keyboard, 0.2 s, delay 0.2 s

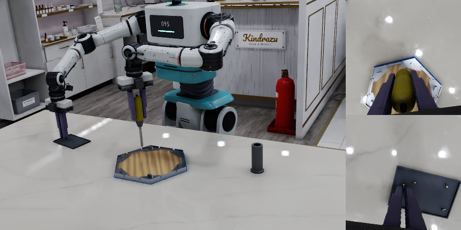R -538 694 1783, 0 100 0, 81 0 -58, 8. L -175 562 1593, 0 100 0, 89 0 45, 34. Base. Camera 721, -2 34 94, 100 7 0

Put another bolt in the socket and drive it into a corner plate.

R> a1 f7 L> f3 w1 x10
